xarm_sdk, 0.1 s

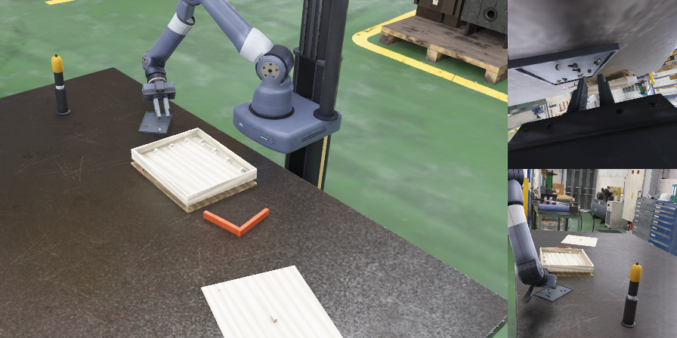R 366 -232 31, 37 75 -54, -90 44 0, 20. Base. Camera 1514 1369 1062, -60 -59 -54, -73 68 5
arm.set_servo_cartesian([365.6, -231.7, 31.1, -179.8, 57.4, -116.1])
arm.set_gripper_position(155)
base.move(0.0, 0.0, 0.0)

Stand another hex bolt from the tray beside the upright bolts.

arm.set_servo_cartesian([367.0, -228.2, 25.7, -179.8, 57.4, -116.2])
arm.set_gripper_position(78)
base.move(0.0, 0.2, 0.0)
